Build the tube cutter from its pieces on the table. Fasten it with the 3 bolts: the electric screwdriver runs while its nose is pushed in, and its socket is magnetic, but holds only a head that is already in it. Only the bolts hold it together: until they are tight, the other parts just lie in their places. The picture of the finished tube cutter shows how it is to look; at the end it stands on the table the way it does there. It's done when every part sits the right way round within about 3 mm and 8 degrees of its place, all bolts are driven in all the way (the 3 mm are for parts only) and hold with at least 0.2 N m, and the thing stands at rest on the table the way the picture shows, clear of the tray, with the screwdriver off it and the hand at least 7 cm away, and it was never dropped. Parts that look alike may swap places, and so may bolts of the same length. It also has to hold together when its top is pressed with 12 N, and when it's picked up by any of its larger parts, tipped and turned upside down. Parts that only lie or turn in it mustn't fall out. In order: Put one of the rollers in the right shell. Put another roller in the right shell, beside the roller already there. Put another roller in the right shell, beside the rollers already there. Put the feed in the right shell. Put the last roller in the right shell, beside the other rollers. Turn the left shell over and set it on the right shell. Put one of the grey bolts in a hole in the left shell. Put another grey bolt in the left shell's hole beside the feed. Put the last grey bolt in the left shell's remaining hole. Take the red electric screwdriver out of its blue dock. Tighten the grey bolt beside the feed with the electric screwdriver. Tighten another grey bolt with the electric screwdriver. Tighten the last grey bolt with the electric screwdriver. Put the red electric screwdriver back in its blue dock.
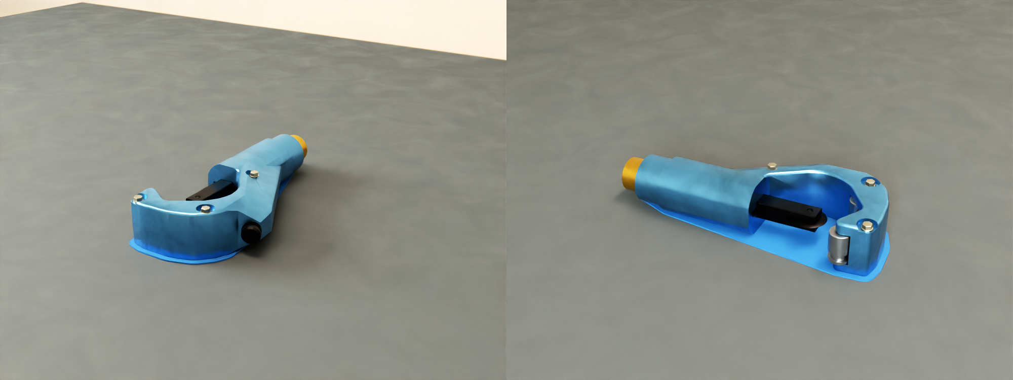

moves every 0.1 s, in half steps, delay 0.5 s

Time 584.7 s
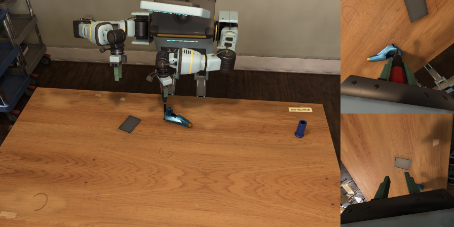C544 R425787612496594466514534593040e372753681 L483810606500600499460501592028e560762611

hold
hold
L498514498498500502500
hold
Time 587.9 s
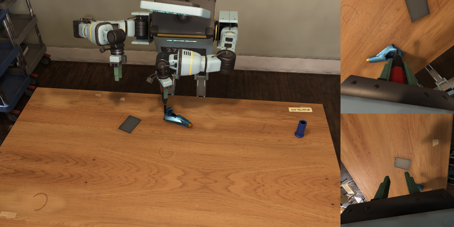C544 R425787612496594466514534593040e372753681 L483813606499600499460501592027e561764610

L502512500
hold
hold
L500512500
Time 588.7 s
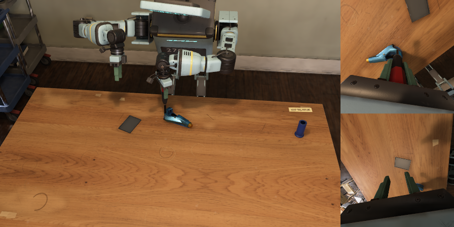C544 R425787612496594466514534593040e372753681 L483813606499600499460501592027e561764610

hold
hold
hold
hold
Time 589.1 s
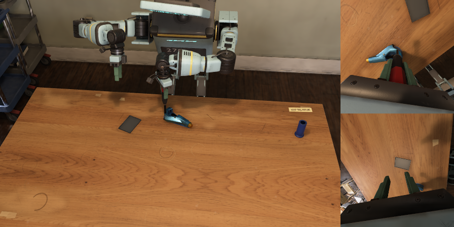C544 R425787612496594466514534593040e372753681 L483813606499600499460501592027e561764610

hold
hold
hold
hold
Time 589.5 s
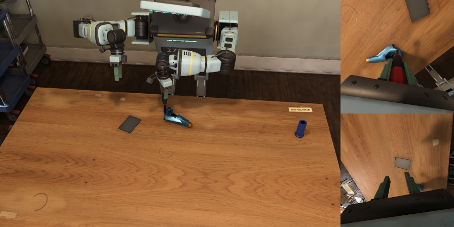C544 R425787612496594466514534593040e372753681 L483813606499600499460501591027e561764610

hold
hold
hold
L502512500
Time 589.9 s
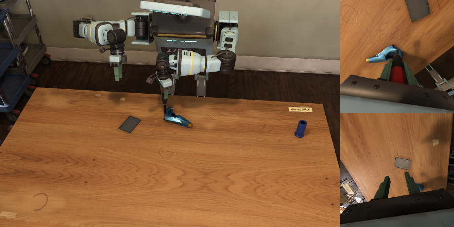C544 R425787612496594466514534593040e372753681 L483813606499600499460501592027e561764610

hold
hold
L500512500
hold
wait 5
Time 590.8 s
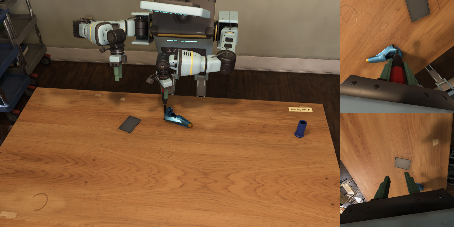C544 R425787612496594466514534593040e372753681 L483813606499600499460501592027e561764610

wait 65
L500510500
L502502500
L502490502
L509476513
L513466526
L521472543
L524492548
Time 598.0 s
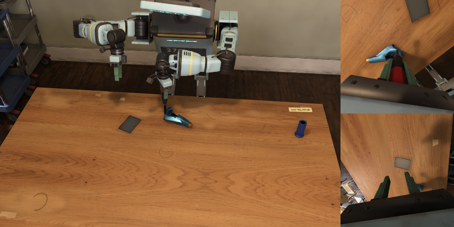C544 R425787612496594466514534593040e372753681 L483813606499600499460501592027e561764610

L519502535e518496498
L510502520
L504500509
hold
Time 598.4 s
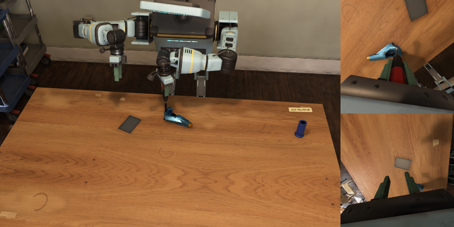C544 R425787611496594466514534593040e372753681 L485808610499600499460501592027e563761610

hold
hold
hold
L500498502
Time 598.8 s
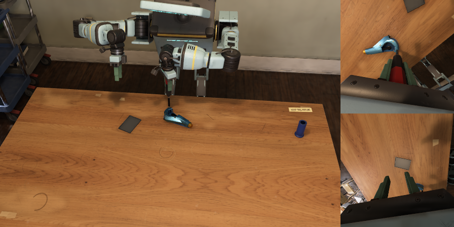C544 R425787611496594466514534593040e372753681 L489808617499600499460501592027e566761610

hold
hold
hold
hold
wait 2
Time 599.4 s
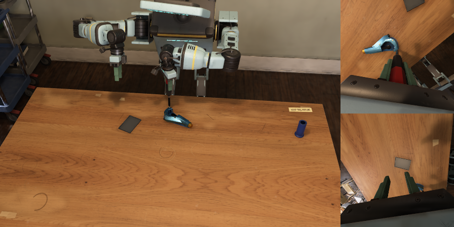C544 R425787611496594466514534593040e372753681 L489808617499600499460501592027e566761610

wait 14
L500500500
L502504500
L502506502
L502506502
L500508500
L500508500
L500508500
L500512500
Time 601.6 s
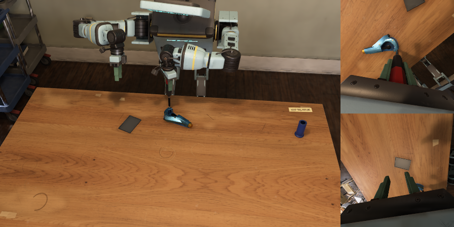C544 R425787612496594466514534593040e372753681 L489809617499600499460501592027e566761610

L500512500
L500512500
L500514500
hold
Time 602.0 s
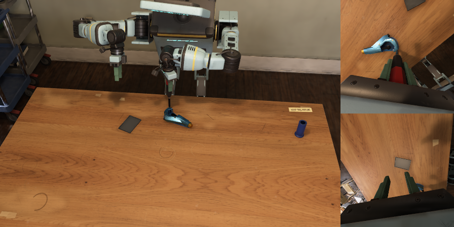C544 R425787612496594466514534593040e372752681 L489810617499600499460501592027e566762610

hold
hold
hold
L500510500
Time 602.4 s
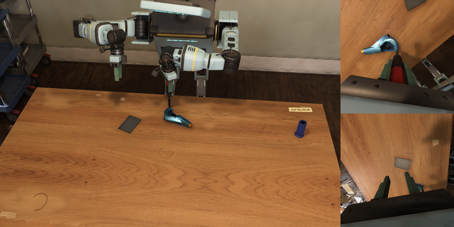C544 R425787612496594466514534593040e372753681 L489812617499600499460501592027e566763610

hold
hold
hold
hold
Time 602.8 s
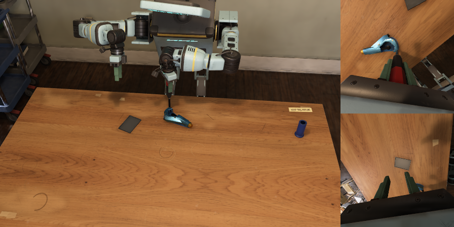C544 R425787612496594466514534593040e372753681 L489812617500600499460501592027e566763610

hold
L500510500
hold
hold
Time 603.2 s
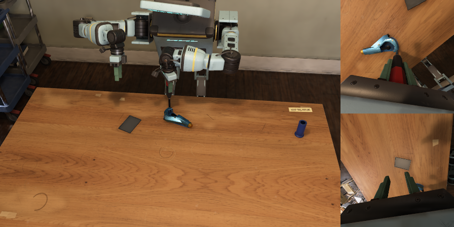C544 R425787612496594466514534593040e372753681 L489812617500600499460501592027e566763610

hold
L500510500
hold
hold
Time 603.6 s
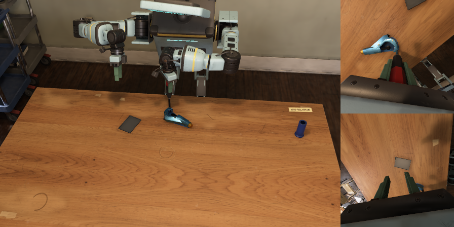C544 R425787612496594466514534593040e372753681 L489812617500600499460501592027e566763610

hold
L500510500
hold
hold
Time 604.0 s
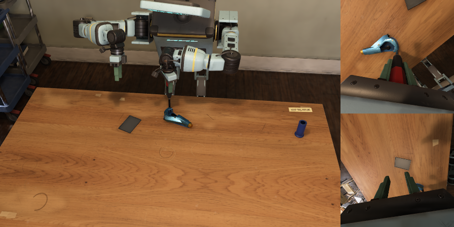C544 R425787612496594466514534593040e372753681 L489812617499600499460501592027e566763610

hold
hold
L500510500
hold
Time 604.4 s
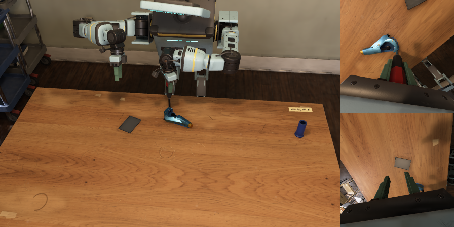C544 R425787612496594466514534593040e372753681 L489813617499600499460501592027e566764610

hold
hold
hold
L500510500
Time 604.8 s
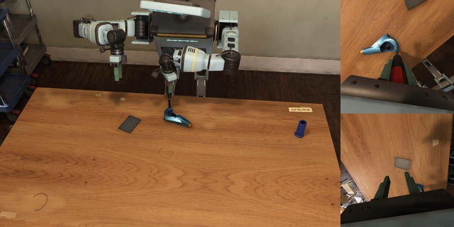C544 R425787612496594466514534593040e372753681 L489813617499600499460501592027e566764610

hold
hold
L500510500
hold
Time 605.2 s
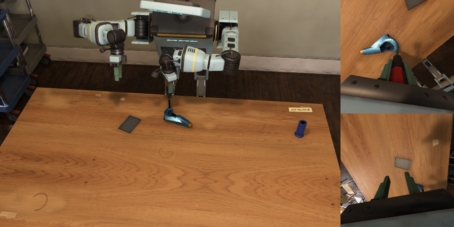C544 R425787612496594466514534593040e372753681 L489813617499600499460501592027e566764610

hold
L500510500
hold
L500510500
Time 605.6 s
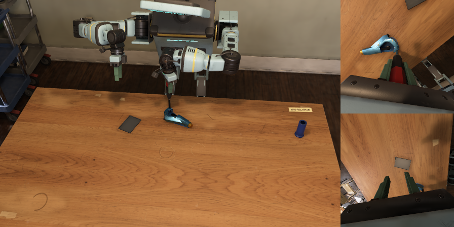C544 R425787612496594466514534593040e372753681 L489813617499600499460501592027e566764610

hold
L500510500
hold
hold
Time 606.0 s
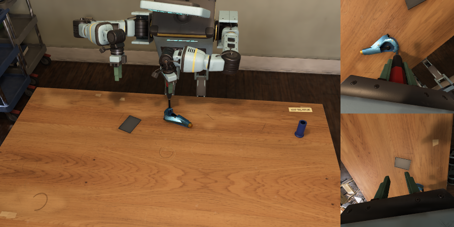C544 R425787612496594466514534593040e372753681 L489813617499600499460501592027e566764610

hold
hold
hold
hold
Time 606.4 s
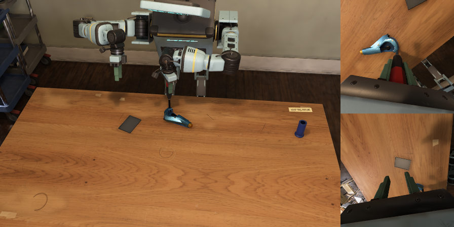C544 R425787612496594466514534593040e372753681 L489813617499600499459501591027e566764610

hold
hold
hold
hold
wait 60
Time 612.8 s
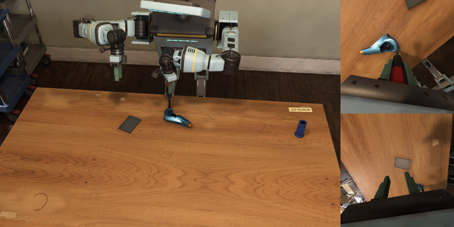C544 R425787612496594466514534593040e372753681 L489813617499600499460501592027e566764610

hold
hold
hold
hold
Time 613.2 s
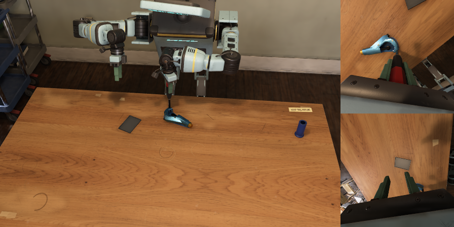C544 R425787612496594466514534593040e372753681 L489813617499600499460501592027e566764610

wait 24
L500502500
L502492502
L500474502
L500460500
L500460500
L500472500
hold
L500496500
hold
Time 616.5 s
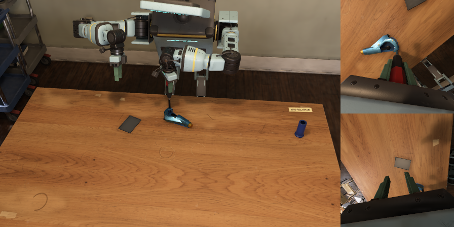C544 R425787611496594466514534593040e372753681 L489810617499600499460501592027e566762610

hold
hold
L500498500
hold
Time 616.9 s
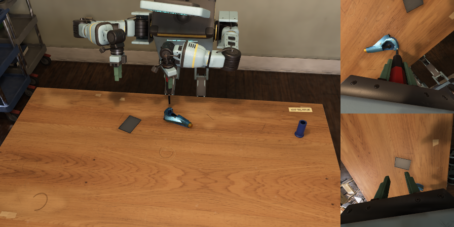C544 R425787611496594466514534593040e372753681 L489805617499600499460501592027e566760610

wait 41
L504498499
L512498498e514492499
Re500496500 L527496492
L548492486e549498498
L567490478
L585498475
L594490473
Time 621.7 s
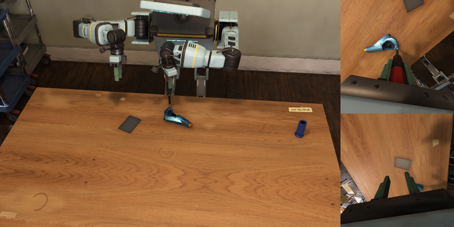C544 R425787611496594466514534593040e372753681 L490805617499600499460501592027e567759610

L596488472
L598486470e594496522
L596490472
L596490472
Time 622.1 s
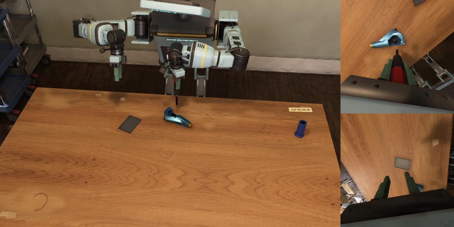C544 R425787611496594466514534593040e372752682 L505804613499600499460501592027e581760610

L596492472
L598490472
L599490476e577500546
L599490476
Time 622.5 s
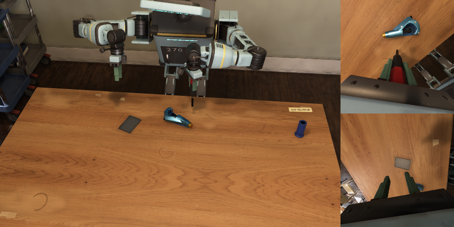C544 R425787611496594466514534593040e372752682 L526801606499600499460501592027e602760614

L597492474
L598492472
L598488470
L598490472
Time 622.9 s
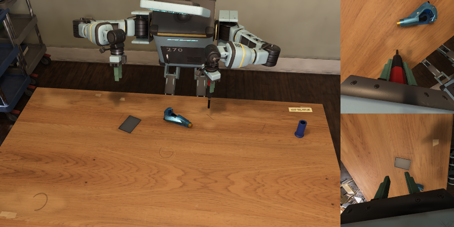C544 R425787611496594466514534593040e372752682 L548800600499600499460501592027e620762623

L598492472
L598492472
L598490472
L598490472
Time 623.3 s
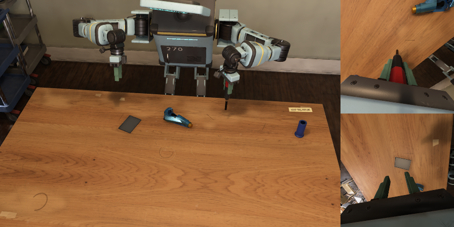C544 R425787611496594466514534593040e372751682 L570798594500600499460501592027e633763634

L598490472
L596490472
L596490470e512492518
L594490471
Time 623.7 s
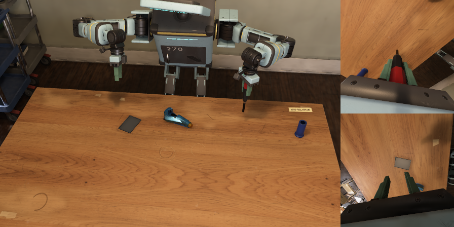C544 R425787611496594466514534593040e372751682 L592796588500600499460501592027e641764643

L596490470
L596490470
L596490470
L596490470
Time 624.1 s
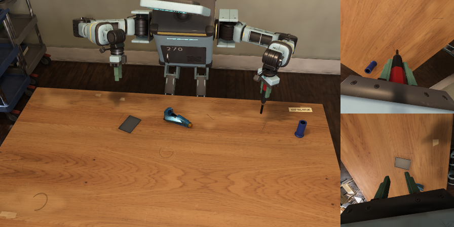C544 R425787611496594466514534593040e372751682 L613795582500600500460500592027e645764648

L596492470
L588492472
L574496475
L555502481
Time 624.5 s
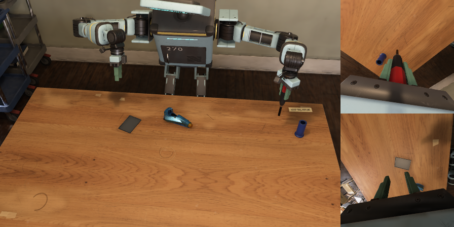C544 R425787611496594466514534593040e372751682 L635793575500600500460500592027e645763648

L530508488
L511508494
L502504498
L500500498
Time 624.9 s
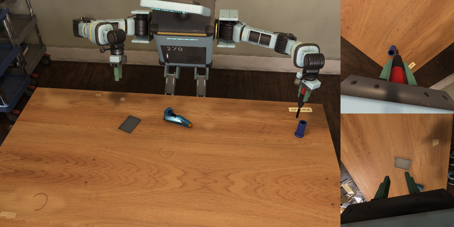C544 R425787611496594466514534593040e372751682 L655792570499600500460500592027e640761641

hold
hold
L498498500
hold
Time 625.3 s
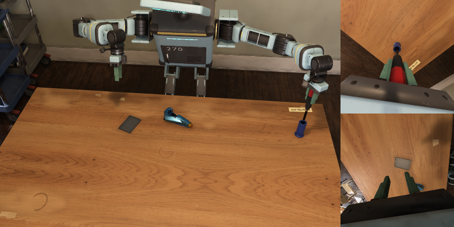C544 R425787611496594466514534593040e372751682 L659794568500600500460500592027e638760639

hold
hold
hold
hold
hold
